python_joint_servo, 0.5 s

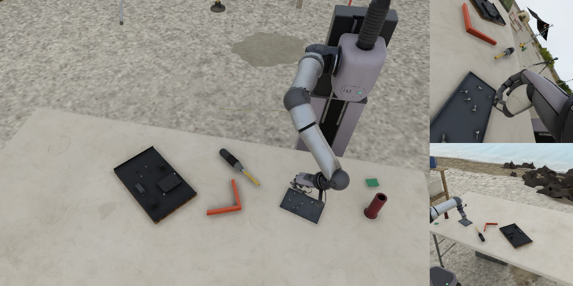R joints 96 18 53 72 100 99 -12, 494 -155 54, -5 -6 -100, -49 -87 7, 0, tips 15 34 90, 16 45 91, 5 37 57, -8 35 51. Torso joints 739. Base. Camera 1227 -302 1125, -64 -15 -76, -22 98 -1
arm.servo_j([1.684, 0.308, 0.920, 1.256, 1.748, 1.732, -0.212])
arm.gripper.move(0.000)
arm.move_thumb(0.015, 0.034, 0.090)
arm.move_index(0.016, 0.045, 0.091)
arm.move_middle(0.005, 0.037, 0.057)
arm.move_ring(-0.008, 0.035, 0.051)
torso.move(0.739)
base.move(0.000, 0.000, 0.000)

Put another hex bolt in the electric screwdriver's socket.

arm.servo_j([1.785, 0.491, 0.855, 1.513, 1.538, 1.551, -0.474])
arm.move_thumb(0.015, 0.035, 0.089)
arm.move_index(0.016, 0.044, 0.090)
arm.move_middle(0.005, 0.037, 0.058)
arm.move_ring(-0.008, 0.035, 0.050)
